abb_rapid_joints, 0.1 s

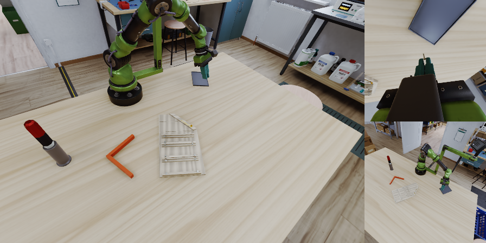R joints -26 38 62 114 -84 63 -86, 164 400 86, 30 17 -94, -23 97 10, 6. Camera 703 -203 584, -50 44 -74, 59 80 8
MoveAbsJ [-26.1,37.6,61.9,113.6,-83.6,63.2,-85.7], vmax, fine, tool0;
g_MoveTo 6.0;

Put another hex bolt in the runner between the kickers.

MoveAbsJ [-25.9,33.3,56.7,115.9,-87.2,65.5,-76.9], vmax, fine, tool0;
g_MoveTo 0.2;
